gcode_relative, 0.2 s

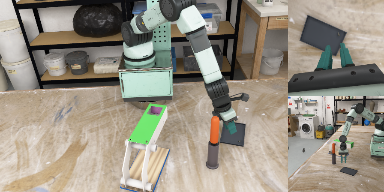R 357 348 839, -9 33 -94, 96 27 0, 24. Camera 1247 88 1579, -84 -8 -54, -4 100 -8

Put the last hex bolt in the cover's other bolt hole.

G91 G1 X-2.2 Y32.8 Z-15.6 A3.2 B0.8 C7.2 S24.3
